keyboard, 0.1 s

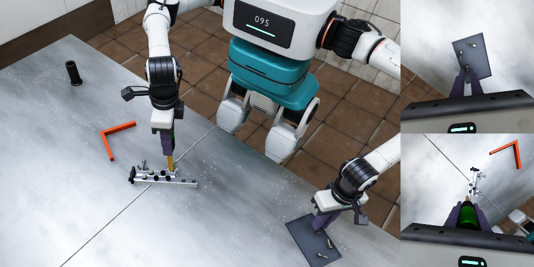R -81 744 590, 0 100 0, 8 0 100, 36. L 354 929 446, -8 100 0, -97 -8 -24, 16. Base. Camera 1723, 1 76 65, 100 -1 0

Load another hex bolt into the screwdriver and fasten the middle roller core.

R> x36 L> a1 f3 k1 j1
